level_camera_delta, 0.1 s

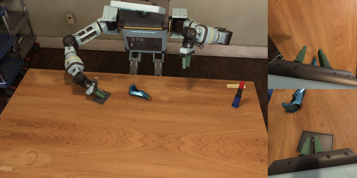R -258 1378 1388, 70 71 -9, -12 0 -99, 14. L 295 1124 1382, -3 94 -35, -60 -30 -74, 40. Base. Camera 2157, -2 69 72, 100 3 0

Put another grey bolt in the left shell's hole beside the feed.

R500500500500500500486
